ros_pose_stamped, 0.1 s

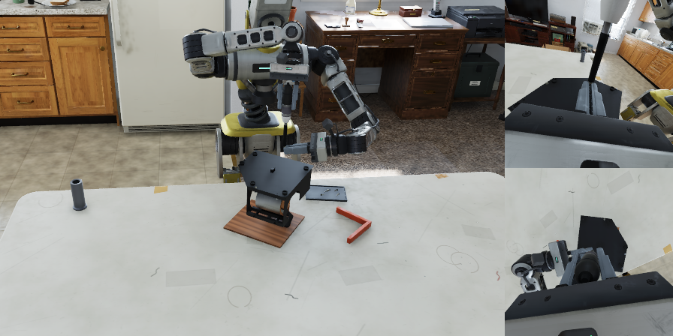R 465 -17 422, 32 -9 -94, -30 -95 -1, 30. L 462 -3 271, -30 -93 -21, -95 30 0, 2. Base. Camera 1886 -377 1037, -85 16 -49, 17 99 3
right_pose: {position: {x: 0.4649, y: -0.0167, z: 0.4216}, orientation: {x: 0.974, y: -0.150, z: 0.165, w: 0.023}}
right_gripper: {position: 0.0302}
left_pose: {position: {x: 0.4618, y: -0.0029, z: 0.2705}, orientation: {x: 0.459, y: -0.626, z: 0.372, w: 0.509}}
left_gripper: {position: 0.0024}
base: {forward: 0.0000, left: 0.0000, turn_left: 0.000}

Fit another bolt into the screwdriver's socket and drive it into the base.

right_pose: {position: {x: 0.4647, y: -0.0167, z: 0.4184}, orientation: {x: 0.975, y: -0.150, z: 0.164, w: 0.024}}
right_gripper: {position: 0.0000}
left_pose: {position: {x: 0.4617, y: -0.0047, z: 0.2752}, orientation: {x: 0.435, y: -0.594, z: 0.399, w: 0.547}}
left_gripper: {position: 0.0048}
